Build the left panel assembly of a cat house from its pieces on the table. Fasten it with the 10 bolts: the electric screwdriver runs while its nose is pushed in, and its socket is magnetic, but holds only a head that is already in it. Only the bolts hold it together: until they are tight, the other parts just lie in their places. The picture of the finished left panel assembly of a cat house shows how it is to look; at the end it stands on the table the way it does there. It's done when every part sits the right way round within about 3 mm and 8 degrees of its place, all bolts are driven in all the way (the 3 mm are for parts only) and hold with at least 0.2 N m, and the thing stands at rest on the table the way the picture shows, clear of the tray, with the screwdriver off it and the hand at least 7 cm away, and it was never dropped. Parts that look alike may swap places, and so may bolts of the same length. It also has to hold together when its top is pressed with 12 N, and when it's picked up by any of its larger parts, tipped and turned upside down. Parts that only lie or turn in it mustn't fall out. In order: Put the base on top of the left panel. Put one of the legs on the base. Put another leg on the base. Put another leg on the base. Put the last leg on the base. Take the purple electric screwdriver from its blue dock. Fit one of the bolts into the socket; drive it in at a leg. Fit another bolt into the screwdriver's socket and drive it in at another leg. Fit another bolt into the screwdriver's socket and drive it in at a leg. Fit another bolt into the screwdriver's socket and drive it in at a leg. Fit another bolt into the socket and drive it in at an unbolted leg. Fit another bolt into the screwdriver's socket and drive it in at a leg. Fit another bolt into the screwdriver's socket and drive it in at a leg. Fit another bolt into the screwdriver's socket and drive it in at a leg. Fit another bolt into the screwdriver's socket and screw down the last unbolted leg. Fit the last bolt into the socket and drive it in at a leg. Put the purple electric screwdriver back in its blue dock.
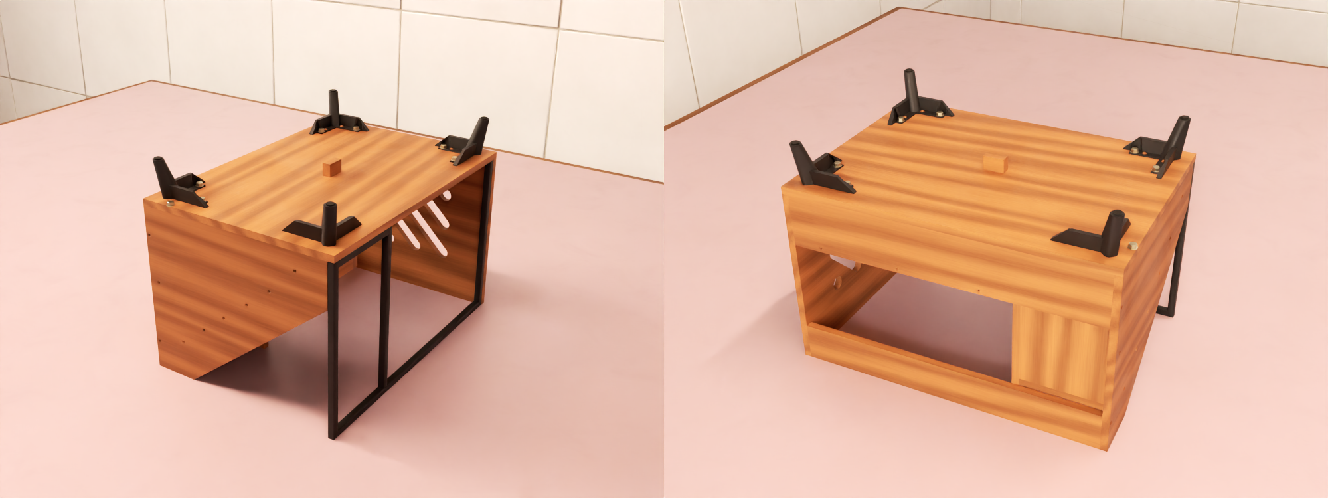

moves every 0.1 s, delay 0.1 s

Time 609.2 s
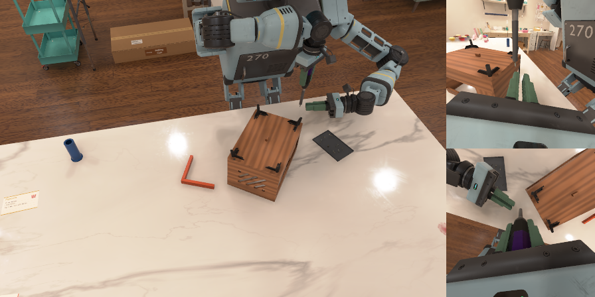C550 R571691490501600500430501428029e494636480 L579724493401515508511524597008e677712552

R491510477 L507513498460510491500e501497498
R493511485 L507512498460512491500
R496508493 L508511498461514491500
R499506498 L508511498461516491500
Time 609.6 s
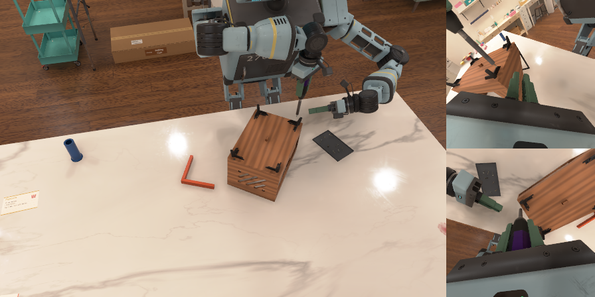C550 R567696479501600500430501429029e489640477 L583730492406535507532574559008e677711552

R500503500 L508511497462518491500
L508512497463519491500e499497495
L508512497464520491500
L508512498464522490500
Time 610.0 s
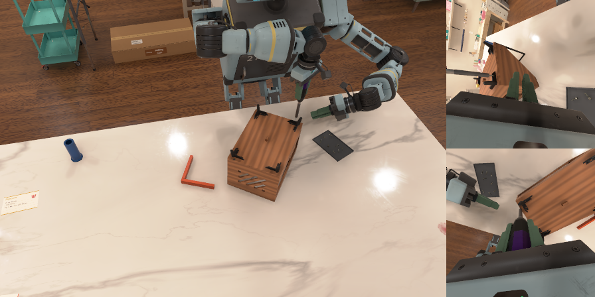C550 R567697479501600500430501428029e489640477 L586735491413549508550586509008e677711550

R500500500 L509512498465524490500
L510511497467526490500
L509511497468528490500
L509511497469529490500
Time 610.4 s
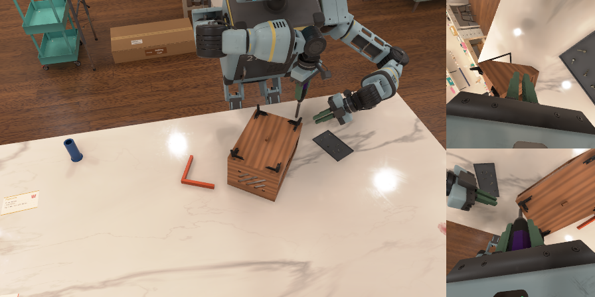C550 R567697479501600500430500428029e489640477 L590740490426567507551563441008e676711548

L509511497471529491500e498497492
L508511496472531490500
L509511496474532490500
L509510497476533490500
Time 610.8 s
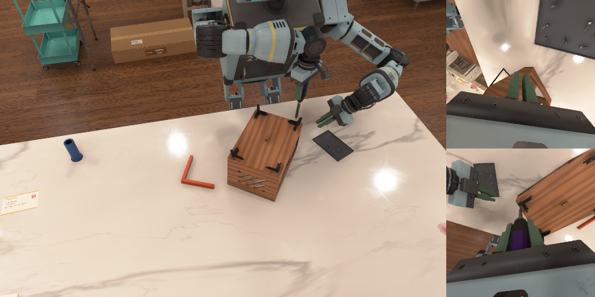C550 R567698479501600500430501428029e489641477 L594745488438578506527528408008e675710545

L510510497477535490500
L510510497478536489500
L510510497480536489500e497495491
L509510498482537490500
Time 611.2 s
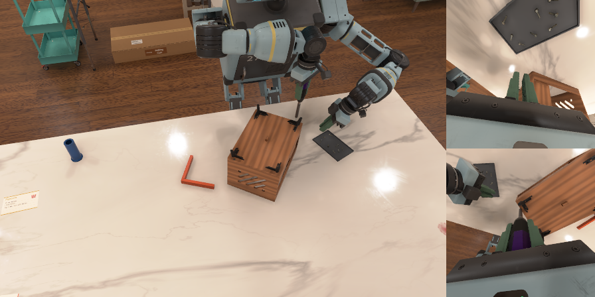C550 R567697479501600500430500428029e489641477 L598749487454589505477493403008e674710542

L509510498484538490500
L509511497485539489500
L510510497487540489500
L511509498489540489500
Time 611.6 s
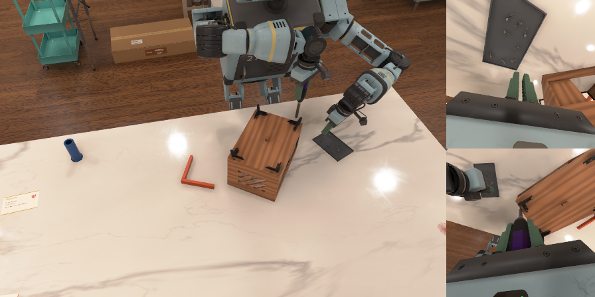C550 R567697479501600500430500428029e489641477 L602754486473596503422480441008e672708537

L511509498491540489500
L510509497492540489500e497492490
L509508497494537490500
L508506497496532491500
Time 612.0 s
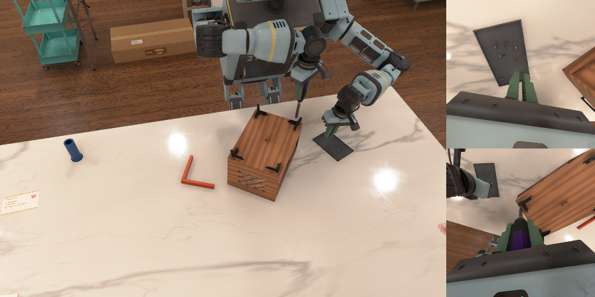C550 R567697479501600500430500428029e489641477 L606758485489599502401489490008e671707534

L506505498498523493500
L503503499498515495500
L501502499499508498500
hold
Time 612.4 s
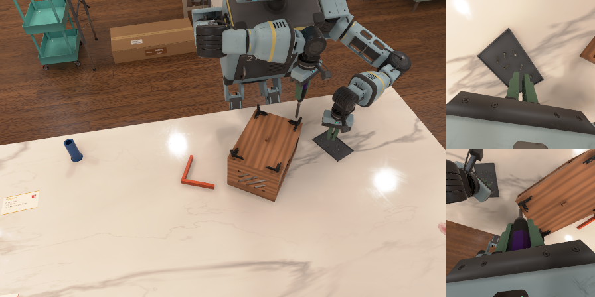C550 R567697479501600500430501428029e489640477 L609760484500600500404500529008e670705532

L500500500
hold
hold
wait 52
R500501500
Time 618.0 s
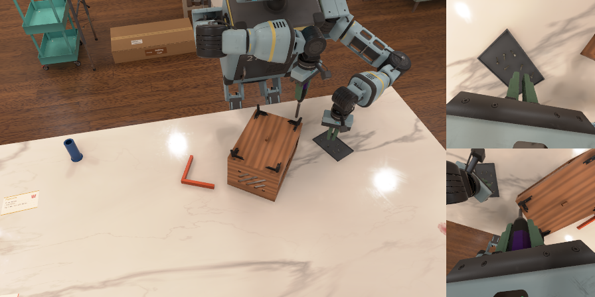C550 R567697479501600500430501428029e489640477 L609760484500600500404500529008e670705532

R500504500
R500506500
R500506500
R500505500
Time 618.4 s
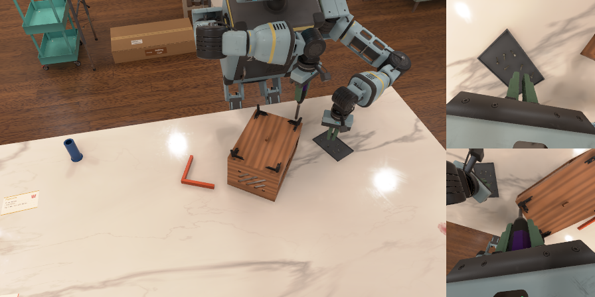C550 R567700479501600500430500428029e489642476 L609760484500600500404500529008e670705532

R500503500
R499502500
hold
hold
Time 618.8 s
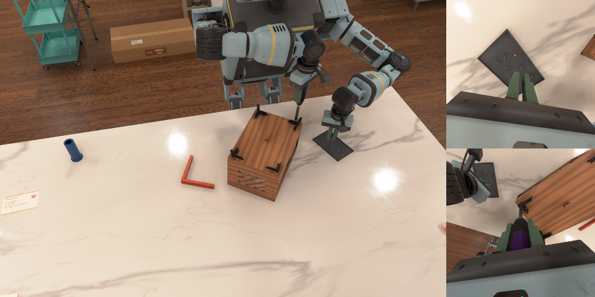C550 R567701479501600500430501428029e489642476 L609760484500600500404500529008e670705532

R500499500
hold
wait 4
R500501500
R500503500
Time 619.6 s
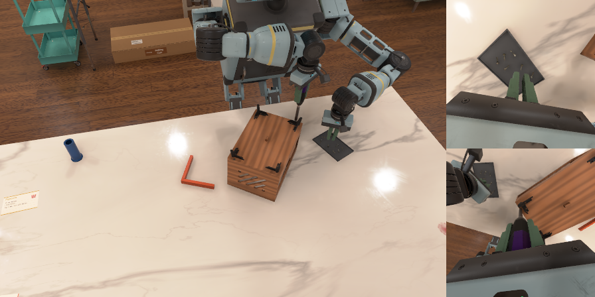C550 R567701479501600500430501428029e489642476 L609760484500600500404500529008e670705532

R500505500
R500505500
hold
hold
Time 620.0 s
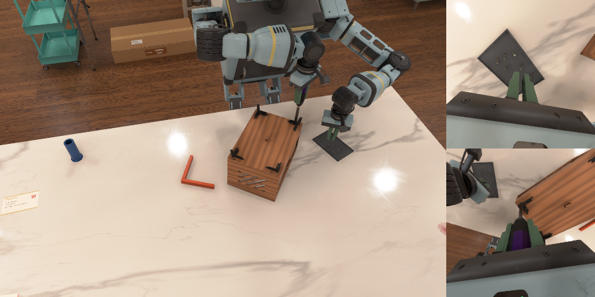C550 R567702479501600500430501428029e489643476 L609760484500600500404500529008e670705532

hold
hold
Re500506497
R500504500
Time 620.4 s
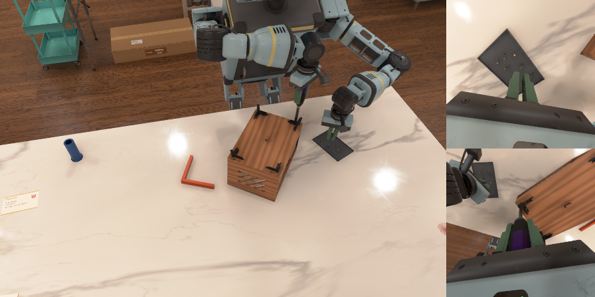C550 R567702479501600500430501428029e489643476 L609760484500600500404500529008e670705532

hold
hold
R500504500
hold
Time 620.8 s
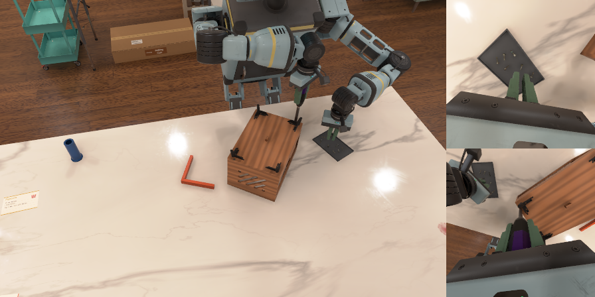C550 R567703479501600500430500428029e489644475 L609760484500600500404500529008e670705532

hold
hold
R500504500
hold
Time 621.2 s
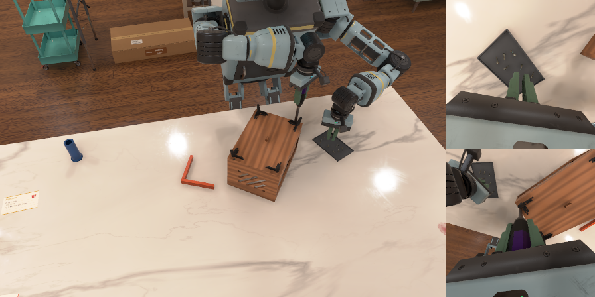C550 R567703479501600500430500428029e489644475 L609760484500600500404500529008e670705532

hold
R500504500
hold
hold
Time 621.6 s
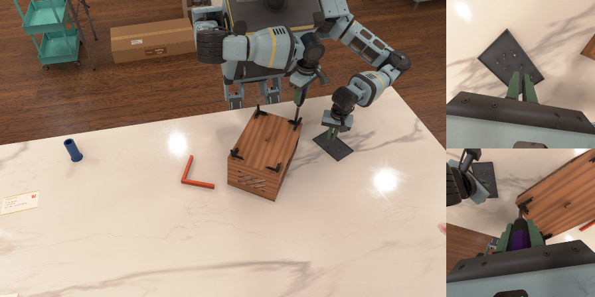C550 R567703479501600500430500428029e489644475 L609760484500600500404500529008e670705532

R500505499
hold
hold
hold
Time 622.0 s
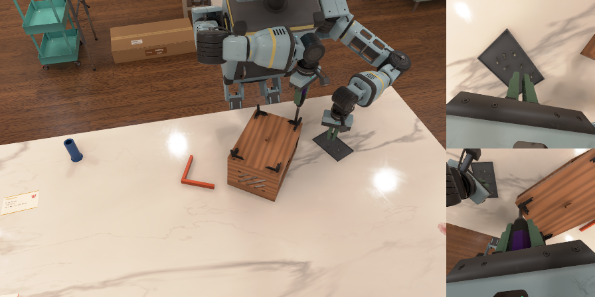C550 R567703479501600500430501428029e489645475 L609760484500600500404500529008e670705532

hold
hold
hold
hold
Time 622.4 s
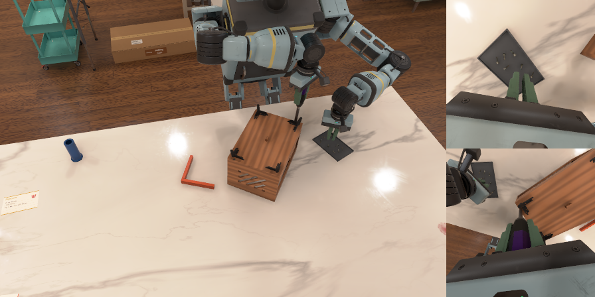C550 R567703479501600500430501428029e489645475 L609760484500600500404500529008e670705532

R499504500
hold
hold
R500504500
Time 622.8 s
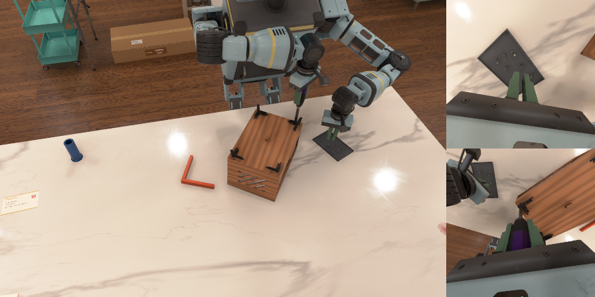C550 R567703479501600500430501428029e489645475 L609760484500600500404500529008e670705532

hold
hold
hold
R500504499
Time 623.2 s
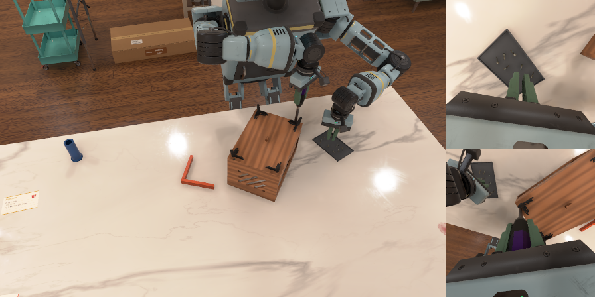C550 R567703479501600500430500428029e489645475 L609760484500600500404500529008e670705532

hold
hold
R499504500
hold
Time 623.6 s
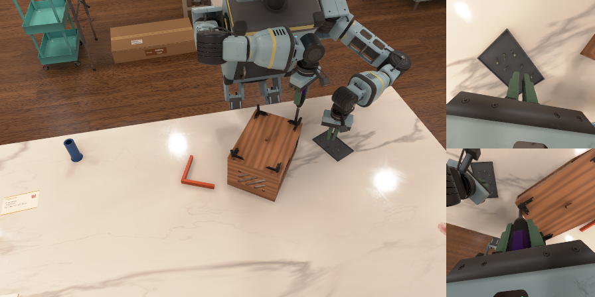C550 R567704479501600500430501428029e489645475 L609760484500600500404500529008e670705532

R500504500
hold
hold
hold
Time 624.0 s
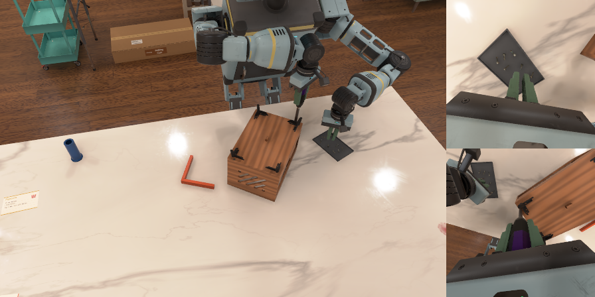C550 R567704479501600500430500428029e489645475 L609760484500600500404500529008e670705532

R500504500
hold
hold
R500504500
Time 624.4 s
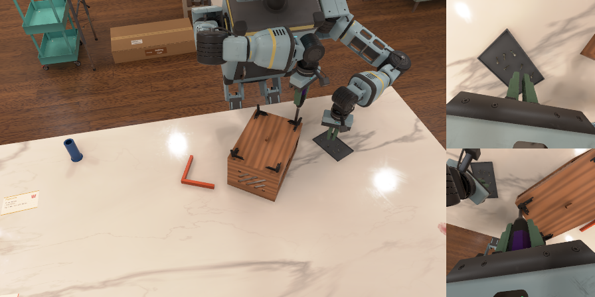C550 R567704479501600500430500428029e489645475 L609760484500600500404500529008e670705532

hold
hold
R499504499
hold
